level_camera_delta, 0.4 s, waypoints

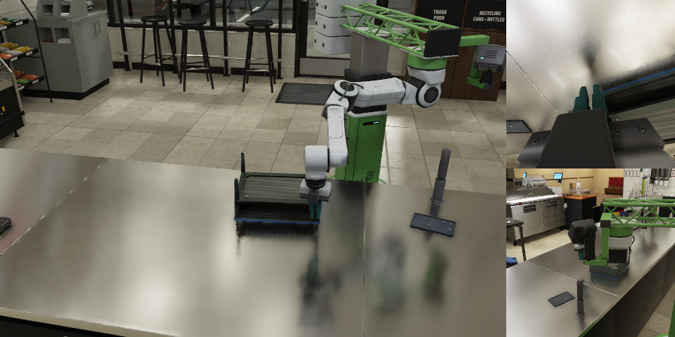R 209 868 1370, 7 99 10, -95 3 32, 11. Base. Camera 965, 0 45 89, 100 1 0

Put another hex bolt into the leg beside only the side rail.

R643516480534489491500 B500500500
